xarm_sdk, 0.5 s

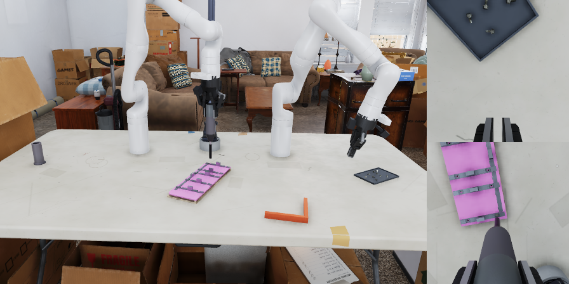R 232 16 241, -1 0 -100, -54 -84 0, 38. L 310 565 115, -4 -25 -97, 99 -14 -1, 8. Camera 1581 92 585, -94 -4 -33, -5 100 0
right.set_servo_cartesian([232.3, 16.1, 241.3, 179.8, 0.3, -32.9])
right.set_gripper_position(379)
left.set_servo_cartesian([310.3, 565.0, 115.3, -179.4, 14.5, 82.3])
left.set_gripper_position(79)

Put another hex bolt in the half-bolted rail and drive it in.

right.set_servo_cartesian([232.3, 16.2, 242.7, 179.8, 0.3, -32.9])
right.set_gripper_position(280)
left.set_servo_cartesian([308.6, 613.1, 116.5, -179.0, 11.8, 103.9])
left.set_gripper_position(89)
